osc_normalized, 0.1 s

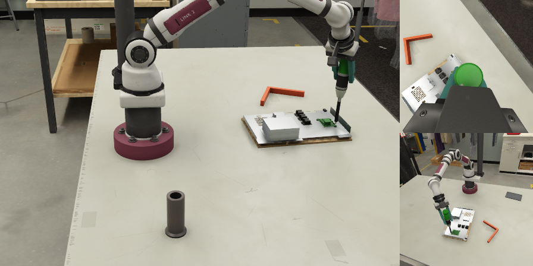R 587 55 935, 32 39 -87, 77 -64 0, 33. Camera 1 -1324 1496, 11 88 -47, 99 -11 2

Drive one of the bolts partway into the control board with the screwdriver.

[-0.001, 0.001, -0.010, 0.000, 0.000, 0.000, 0.41]
